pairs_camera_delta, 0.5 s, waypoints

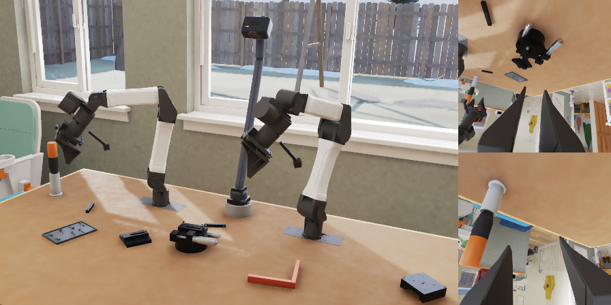R -588 16 1802, -63 74 22, 28 48 -83, 66. L 65 62 1471, -67 71 23, -3 29 -96, 24. Camera 728, 2 -96 -28

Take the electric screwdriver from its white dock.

R: position x=-41 y=-52 z=+92 rotation rx=-13.1 ry=+22.2 rz=+14.3 | L: position x=+0 y=+0 z=+0
